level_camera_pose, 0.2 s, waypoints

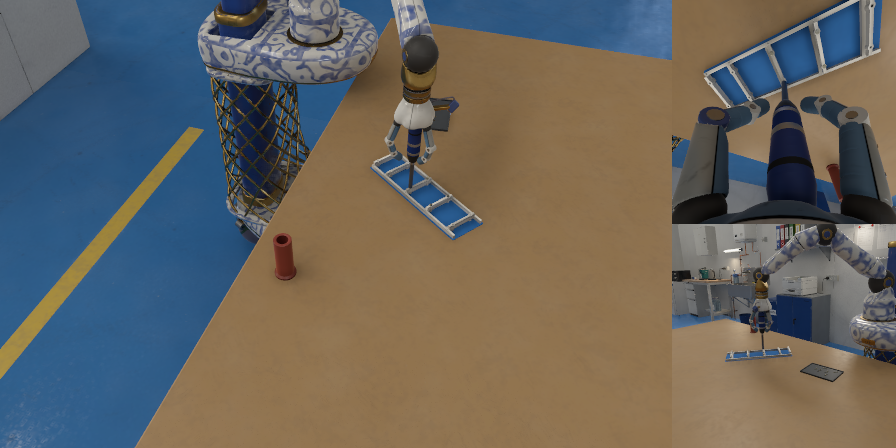R 165 929 1163, -1 100 -3, -31 -4 -95, 41, tips 0 -27 146, 26 15 146, -24 14 146. Base. Camera 1056, -1 71 71, 100 1 0
R541732541499600497469496405041t500500500i500500500m500500500 B500500500

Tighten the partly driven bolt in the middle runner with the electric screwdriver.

R542734541501600497469497405040t500501500i498500501m501499500 B500499500
